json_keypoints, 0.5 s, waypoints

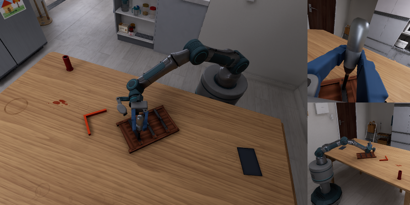R 732 -445 158, 92 38 -7, 38 -92 -1, 29. Base. Camera 1109 -304 887, -60 -12 -79, -31 95 9
{"arm": {"points": [621.4, -491.4, 166.9, 722.4, -422.7, 158.4, 741.2, -467.9, 158.0]}, "base": [0.0, 0.0, 0.000]}

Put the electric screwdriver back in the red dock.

{"arm": {"points": [621.6, -491.0, 165.4, 728.1, -435.4, 156.9, 736.0, -454.3, 156.7]}}
